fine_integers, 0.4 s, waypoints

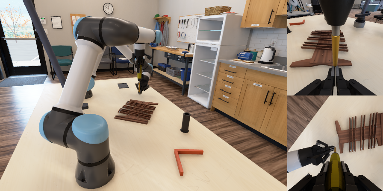R 474 195 252, 1 -1 -100, -75 -66 0, 29. L 491 212 67, -54 -64 -55, -77 64 0, 2. Camera 39 -926 521, 36 85 -37, 92 -38 3
47399,19497,25157,28518,-12945,224,2851,49060,21209,6657,9256,-19879,5030,167

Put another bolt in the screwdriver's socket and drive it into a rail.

47399,19489,25150,28497,-12938,253,1877,49059,21209,6657,9255,-19879,5030,1294
